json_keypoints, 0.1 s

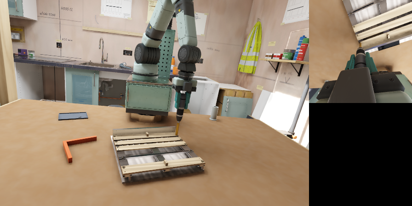R 299 140 941, 0 -1 -100, 13 -99 1, 31. Camera 1062 -43 1160, -96 8 -27, 5 99 11
{"arm": {"points": [298.1, 140.8, 1060.6, 295.2, 165.4, 940.4, 301.9, 115.0, 940.7]}}

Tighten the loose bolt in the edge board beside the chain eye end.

{"arm": {"points": [297.9, 140.8, 1057.7, 297.2, 150.2, 937.7, 299.8, 130.1, 937.8]}}
